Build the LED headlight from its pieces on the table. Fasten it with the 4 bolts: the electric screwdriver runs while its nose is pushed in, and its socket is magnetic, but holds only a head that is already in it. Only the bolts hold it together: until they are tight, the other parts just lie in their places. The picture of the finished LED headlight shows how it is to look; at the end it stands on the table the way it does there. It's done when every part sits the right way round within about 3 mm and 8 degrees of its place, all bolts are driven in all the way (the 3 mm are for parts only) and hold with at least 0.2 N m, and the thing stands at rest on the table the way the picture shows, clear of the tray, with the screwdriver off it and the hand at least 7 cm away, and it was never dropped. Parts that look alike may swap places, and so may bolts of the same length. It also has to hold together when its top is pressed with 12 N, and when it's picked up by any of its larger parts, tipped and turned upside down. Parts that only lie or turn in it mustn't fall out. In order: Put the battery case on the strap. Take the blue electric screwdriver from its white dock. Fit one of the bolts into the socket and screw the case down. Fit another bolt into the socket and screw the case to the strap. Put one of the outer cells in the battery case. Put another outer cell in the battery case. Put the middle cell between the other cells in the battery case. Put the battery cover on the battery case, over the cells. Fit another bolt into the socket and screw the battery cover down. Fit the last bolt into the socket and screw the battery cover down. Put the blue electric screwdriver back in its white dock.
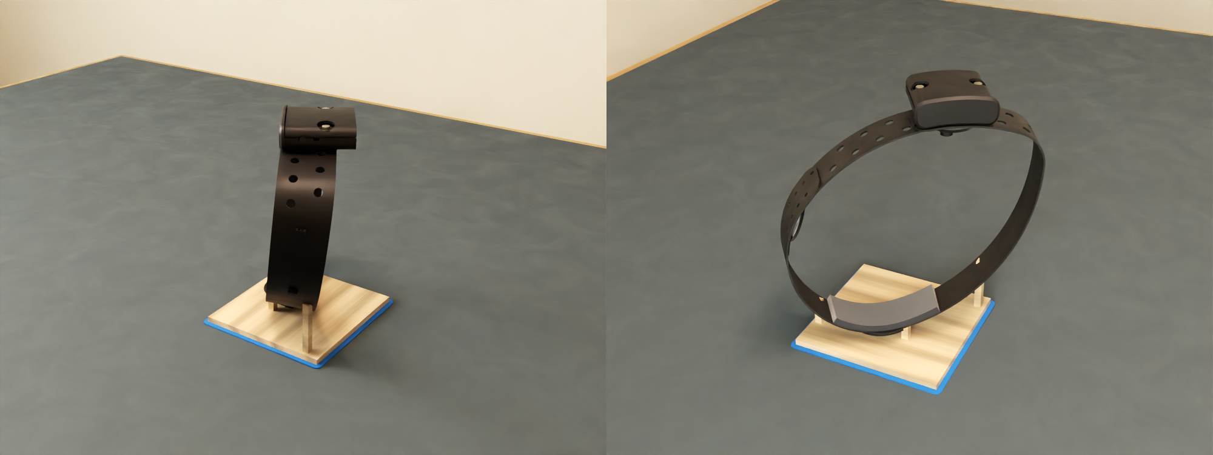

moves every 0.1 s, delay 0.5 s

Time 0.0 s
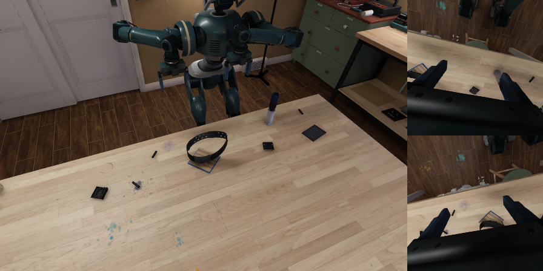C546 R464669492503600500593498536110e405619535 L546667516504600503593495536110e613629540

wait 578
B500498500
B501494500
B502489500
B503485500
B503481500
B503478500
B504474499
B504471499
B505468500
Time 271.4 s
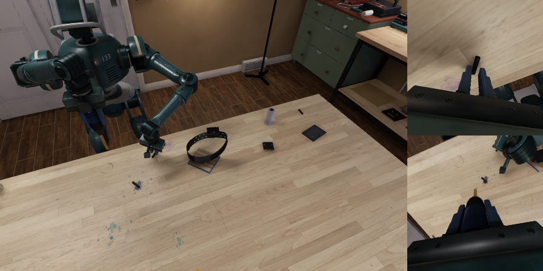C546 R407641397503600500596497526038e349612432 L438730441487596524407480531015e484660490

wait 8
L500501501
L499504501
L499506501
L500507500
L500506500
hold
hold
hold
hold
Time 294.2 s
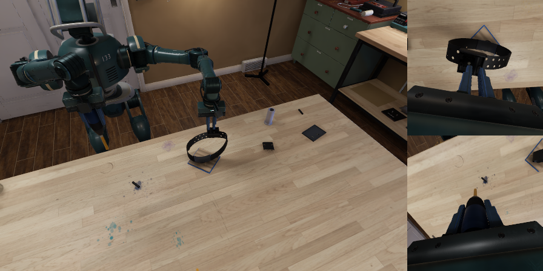C546 R407641397503600500596497526038e349612432 L507680436496600495400496494013e496639511

L463521478500531500500
L463522479500531500500
L463521479500531499500
L463520479500531499500
L463520479501531500500
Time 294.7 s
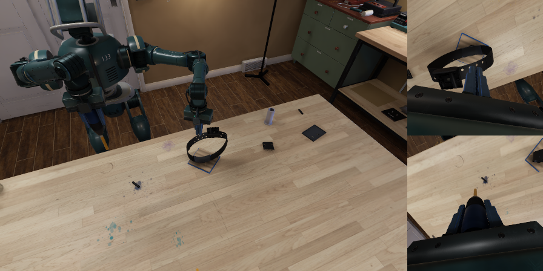C546 R408641397503600500596497526038e349612432 L490686427496600499409497541000e492641502

L462520479501531500500
L462519478500531500500
L463519478500531500500
L464519477500531500500
L464521477500531500500
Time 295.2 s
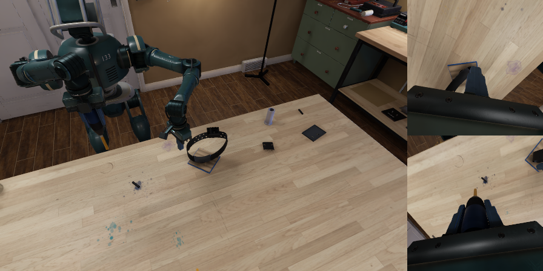C546 R407641397503600500596497526038e349612432 L471697417497600502446497584000e485646489

L464521477500531500500
L464522478500531500500
L464521480500530500500
L465521482500529500500
L471521485499524499500
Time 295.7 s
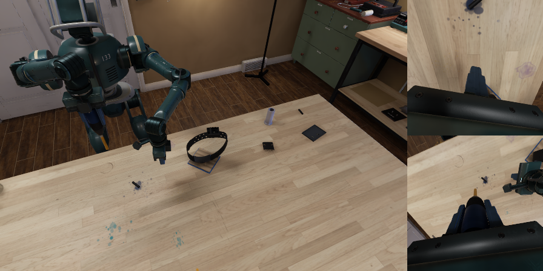C546 R407641397503600500596497526038e349612432 L452708406499600504500496600000e471651475

L483524490499515499500
L493522495500507500500
L498512498
hold
hold
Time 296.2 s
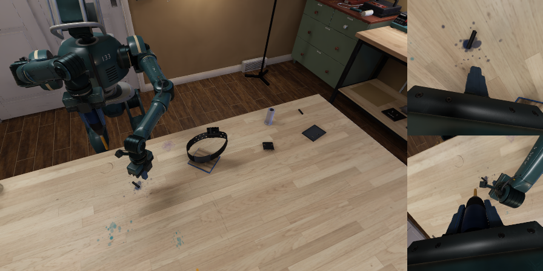C546 R407641397503600500596497526038e349612432 L434719395501600505552495585000e452657464

hold
hold
hold
hold
hold
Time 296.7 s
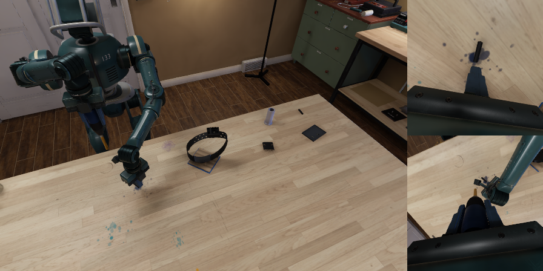C546 R407641397503600500596497526038e349612432 L431726393502600505560495580000e448659463

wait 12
L497502504
L491505510
L488507514
L487507514
L490506510
L494503505
hold
hold
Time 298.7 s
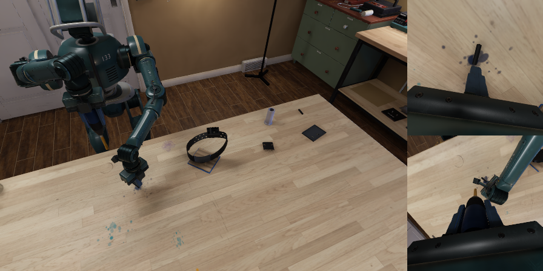C546 R407641397503600500596497526038e349612432 L429728396502600505560495580000e451660465

hold
L500500500
L500502500
L500504500
hold
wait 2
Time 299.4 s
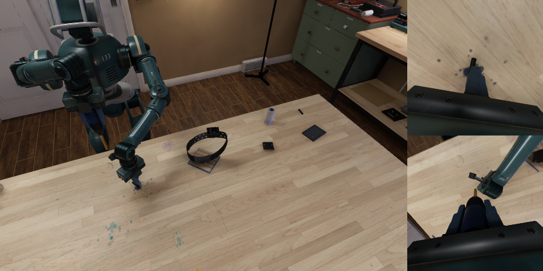C546 R407641397503600500596497526038e349612432 L426730399502600505560495580000e453661465

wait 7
L500501500
L500502500
L500502500
L499502499
L498502497
L496502495
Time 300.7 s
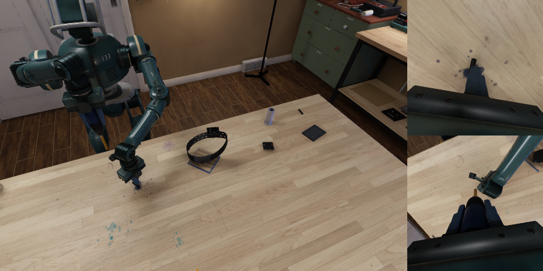C546 R407641397503600500596497526038e349612432 L426731399502600505560495580000e452662465

L496502495
L496502494
L495502494
L495502494
L496502494
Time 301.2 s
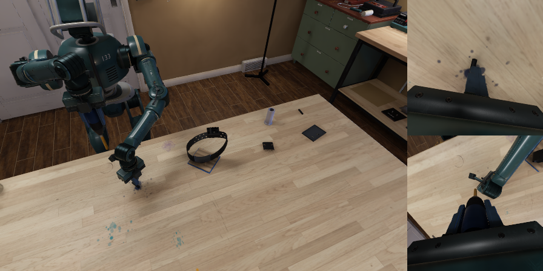C546 R407641397503600500596497526038e349612432 L425731398502600505560495580000e450662465

L496502495
hold
hold
L500502500
hold
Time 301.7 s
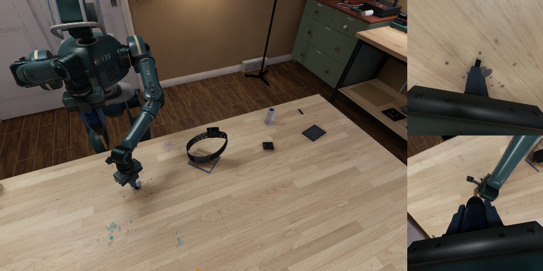C546 R407641397503600500596497526038e349612432 L423731395502600505560495580000e444662463

hold
hold
hold
L500501500
L500500500
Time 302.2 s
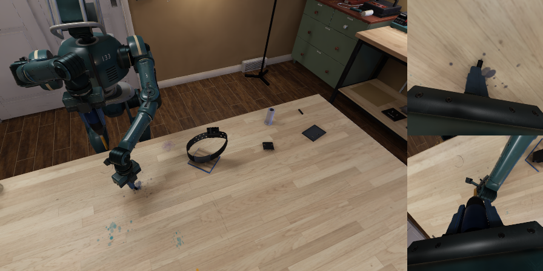C546 R407641397503600500596497526038e349612432 L422731394502600505560495580000e443662462

hold
L500499501
L500498501500500500515
L500497501
L501497502
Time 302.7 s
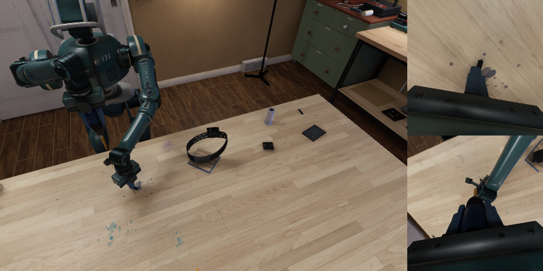C546 R407641397503600500596497526038e349612432 L422731394502600505560495580000e443662462

L502497503
L503498503
L502499502
hold
hold
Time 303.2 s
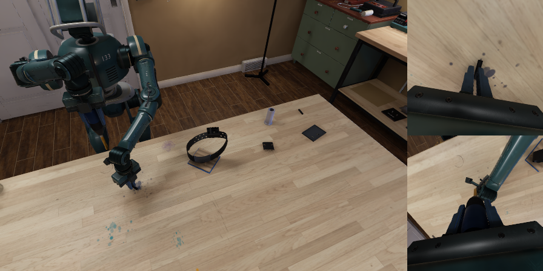C546 R407641397503600500596497526038e349612432 L422730394502600505560495580015e444661462

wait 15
L500500500499500500500
L499500501494500496500
L499500502489500492500
L498500503486500490500
L497501503485499491500
L497500502490499494500
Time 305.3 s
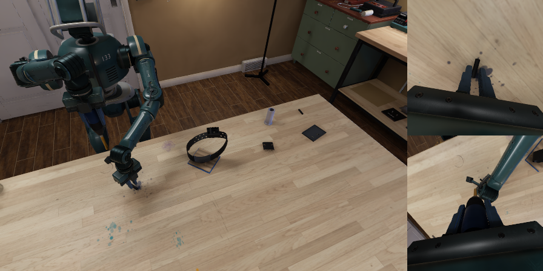C546 R407641397503600500596497526038e349612432 L423730395502600505560495580015e446661463

hold
L500500500
hold
hold
hold
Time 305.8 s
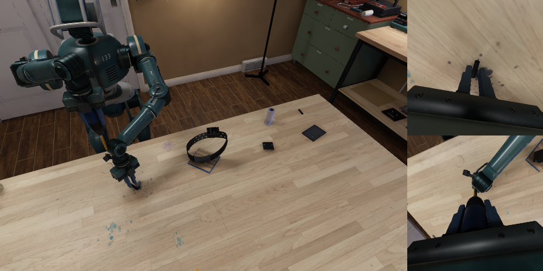C546 R408641397503600500596497526038e349612432 L421730396516597484559504580015e455659466

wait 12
L500502500
L500504500
L500506500
L500505500
hold
hold
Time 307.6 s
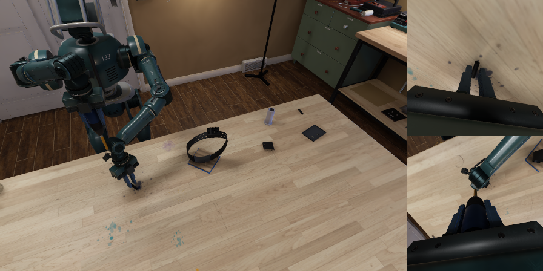C546 R407641397503600500596497526038e349612432 L421730396517597483559504581015e454659466

hold
hold
hold
hold
hold
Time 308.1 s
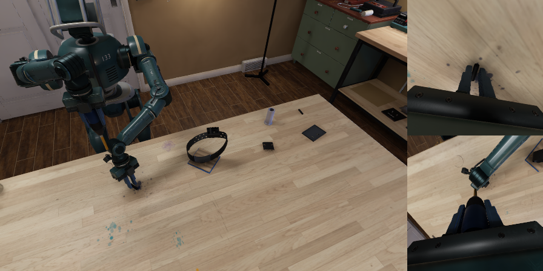C546 R407641397503600500596497526038e349612432 L421732396517597483559504581015e454660466

hold
L500500500500500500497
L500500500500500500509
L499500500500501500497
hold
hold
L500500501
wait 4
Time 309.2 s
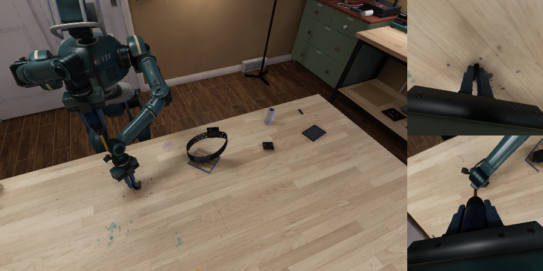C546 R407641397503600500596497526038e349612432 L421732396517597483560504580010e454660466

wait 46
R497499500 L500498500
R483499501500501500500 L501489500500499500500
R466498502500503500500e454492484 L504478501500496500500
R454499503500504500500e442490485 L514471506500490502500
R449501504500505500500 L525470511499483503500
R446501504500505500500e440491497 L536472516500477504500
R444500503501504500500 L539473518500473505500
R443500504501504500500e444498504 L542473519500471506500
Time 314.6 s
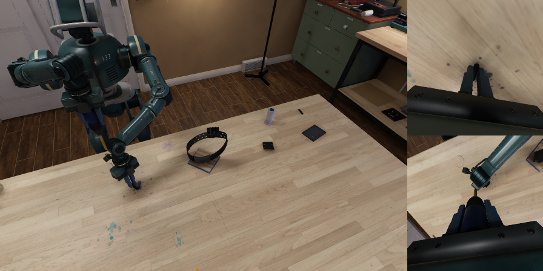C546 R403641398503600500597497525038e339611428 L422730396517597483559504581010e455658466

R445501504500505501500 L542473518500471505500
R446501504500505501500 L542474518500471505500
R446500504500505501500 L541474518500471505500
R446501504500504500500 L542474517500471506500
R447502505500504500500e455509516 L541473516500471506500
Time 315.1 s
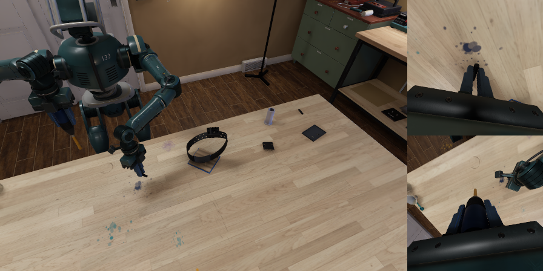C546 R375642399503600499598497518038e307608426 L437714403515598488525508597010e470650475

R446501505500505500500e456505522 L542472517500471505500
R445500504501505501500 L541472518500471505500
R449499503501504501500e466512519 L542472519500471505500e514487521
R458500502500503501500 L542473518501471505500
R475499501 L542472518500471505500
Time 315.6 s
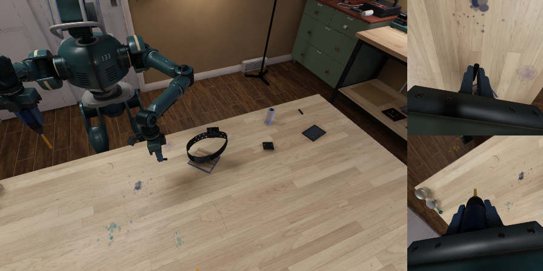C546 R347644402503600499600497509038e282613432 L458700412509599495471508595010e483645487

L540472518500471505500
L541474518500471505500
L543476517500471505500
R500499500 L545483518501470505500
L545492519502471504500
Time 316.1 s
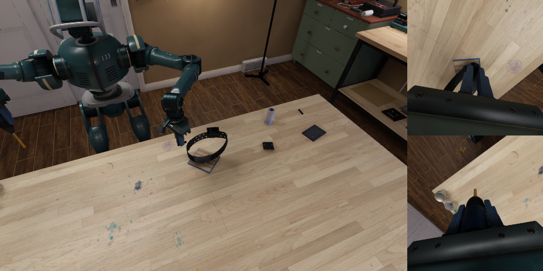C546 R322644404502600499600498502038e266618441 L479685421502600498426503567010e490639498

L540505517502475503500
L532514513502481502500
L519521508502488501500
L508521504501495500500
L502514501
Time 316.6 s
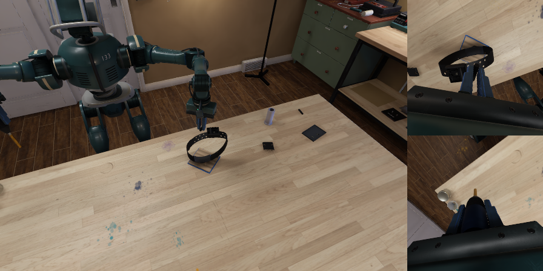C546 R321644404502600499600498502038e266618441 L502674429493600497402494519010e492636504

hold
hold
hold
hold
hold
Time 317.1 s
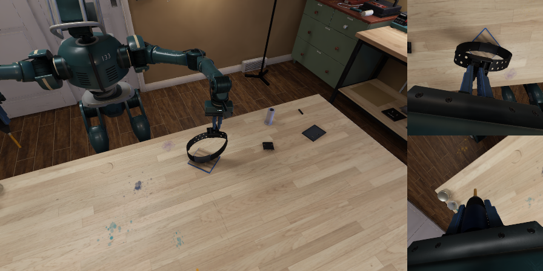C546 R321644404502600499600498502038e266618441 L514682434491600498401491494010e493639505

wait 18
L500501501500499500497
L499502502
L499503502
L499504501
L500505500
L500505500
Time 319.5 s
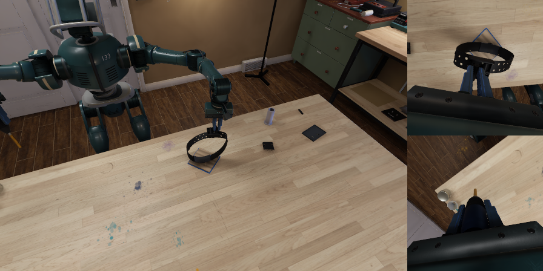C546 R321644404502600499600498502038e266618441 L514682434491600498401491494010e494640505

L500503500
hold
L500500500
hold
hold
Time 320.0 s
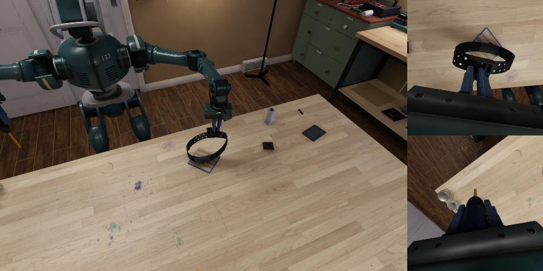C546 R321644404502600499600498502038e266618441 L513684434491600498401491493009e494640506

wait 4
L500501500
L500502500
L500502500
L501502500
L501502500
L500502500
L500501500
L500501500
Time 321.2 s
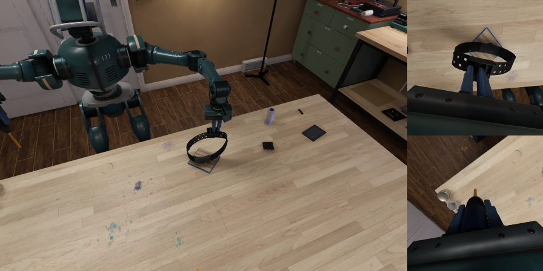C546 R321644404502600499600498502038e266618441 L513685434491600498401491493009e494641506

hold
hold
hold
hold
hold
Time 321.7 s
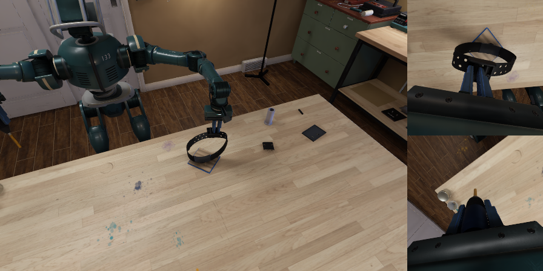C546 R321644404502600499600498502038e266618441 L513686434491600498401491493009e494641506

hold
hold
L500501500500500500505
hold
hold
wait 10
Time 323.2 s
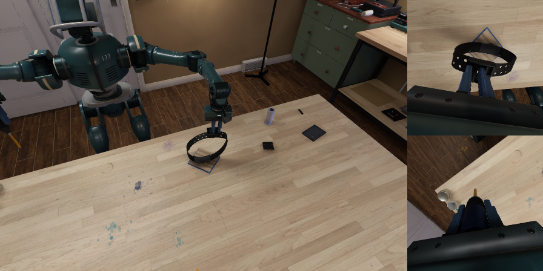C546 R321644404502600499600498502038e266618441 L513686434491600498401491493014e494641506

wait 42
L501497500
L501493500
L500489500
L499486500
L499482500
L500479500
L500484501
L500493501
hold
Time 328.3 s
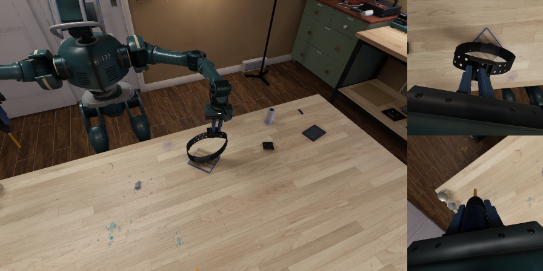C546 R321644404502600499600498502038e266618441 L513683434491600498401491493014e494640506

hold
hold
B500501500
B500503500
B500506500
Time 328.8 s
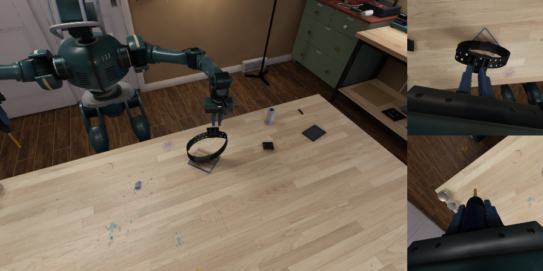C546 R321644404502600499600498502038e266618441 L513676434491600498401491493014e493637505

B500510500
B500513500
B500516500
B500519500
B500522500
B500524500
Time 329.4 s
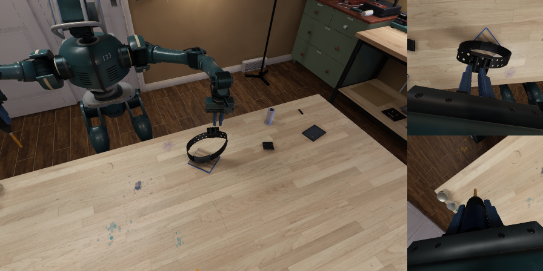C546 R323644404502600499600498502038e268618442 L515676435491600498401491493014e495637506

B500526499
L500500500 B500529499
B500531500
B500533500
B500535500
